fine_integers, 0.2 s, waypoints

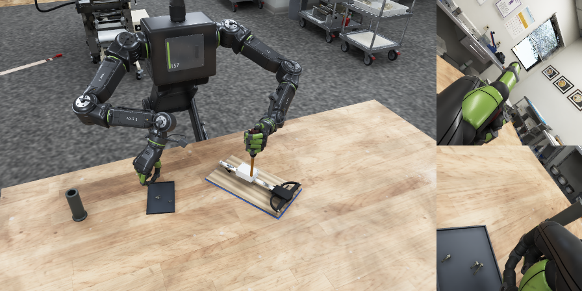R 514 -271 54, 0 1 -100, 49 -87 0, 0, tips 17 40 106, 19 51 108, 6 44 66, -10 40 58, -21 40 53. L 610 6 246, -1 -100 9, -99 0 -12, 0, tips 67 -94 79, 22 -38 74, 5 -31 65, -11 -30 64, -28 -43 75. Base. Camera 1402 -387 907, -73 30 -62, 38 93 1
51448,-27075,5433,-30330,-7988,-48,0,1750,4005,10595,1917,5114,10789,641,4382,6558,-974,4024,5830,-2117,4024,5314,61040,607,24601,10816,-12253,13364,0,6677,-9416,7915,2161,-3796,7442,502,-3096,6500,-1095,-2992,6448,-2846,-4325,7458,0,0,0

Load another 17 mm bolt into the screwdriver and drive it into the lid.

51483,-27053,5422,-30326,-7996,-45,0,1824,4442,10383,1990,4624,10468,639,4380,6353,-980,4100,5706,-2103,4088,5187,61099,704,23992,10826,-12156,13356,0,6397,-9580,8029,2180,-3809,7052,494,-3303,6011,-1130,-3232,6140,-2858,-4332,7242,-5,-15,-1
